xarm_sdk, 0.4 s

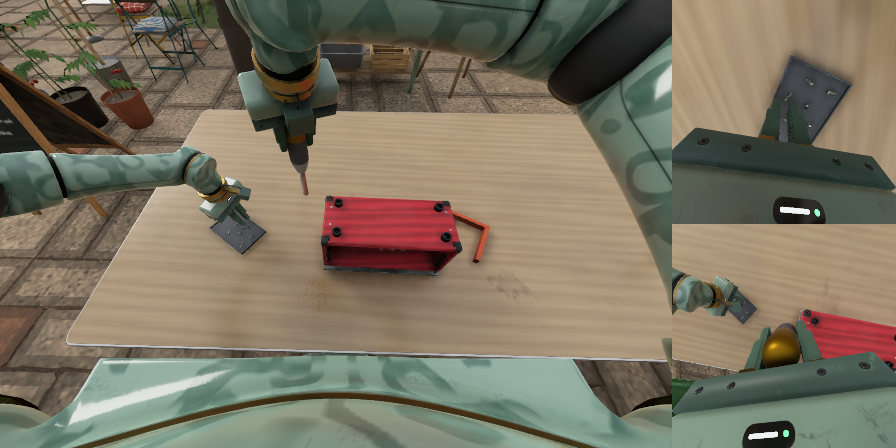R 463 68 351, 35 11 -93, 34 -94 1, 34. L 513 276 42, 4 -15 -99, -89 45 -10, 11. Base. Head 0 57. Camera 140 0 590, 54 0 -84, 0 -100 0
right.set_servo_cartesian([463.1, 68.2, 350.8, 179.3, -21.3, 20.4])
right.set_gripper_position(261)
left.set_servo_cartesian([513.3, 275.6, 41.8, -174.0, -6.9, -117.3])
left.set_gripper_position(87)
base.move(0.0, 0.0, 0.0)
head.move(0.0, 57.1)

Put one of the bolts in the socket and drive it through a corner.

right.set_servo_cartesian([462.5, 68.1, 351.8, 179.3, -21.3, 20.4])
right.set_gripper_position(187)
left.set_servo_cartesian([510.8, 293.4, 32.3, -179.6, -0.3, -115.1])
